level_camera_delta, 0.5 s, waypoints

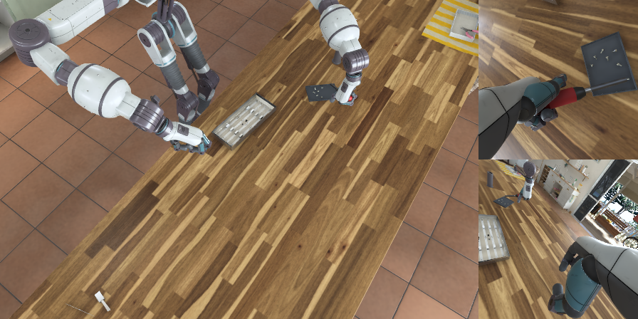R -169 1185 745, 0 100 0, 100 0 -8, 17, tips 25 32 133, 26 85 135, 9 55 93. L 527 1393 1142, 62 78 12, 64 -58 50, 0, tips 84 -118 98, 31 -41 84, 7 -41 73. Base. Camera 1469, 0 86 51, 100 0 0

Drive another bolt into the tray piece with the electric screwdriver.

R500500500t500500500i500500500m500499500 L360393461464489491500t499500501i500499495m500494497 B500500500
